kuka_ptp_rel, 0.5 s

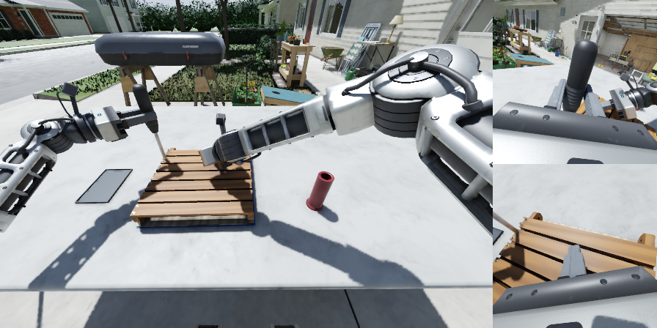R joints 104 1 -124 83 -133 34 88, 572 112 69, 66 41 -62, 53 -85 0, 0. L joints 33 50 -13 87 -59 48 -60, 580 276 212, 65 -76 -2, -76 -65 0, 34. Torso joints 283. Base. Head 0 40. Camera 123 0 406, 77 0 -64, 0 -100 0

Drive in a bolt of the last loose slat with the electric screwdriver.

R: GRIP(0.3)
L: PTP_REL {A1 -0.58, A2 -0.30, A3 0.22, A4 -0.27, A5 0.18, A6 0.08, A7 -0.82}
L: GRIP(23.6)
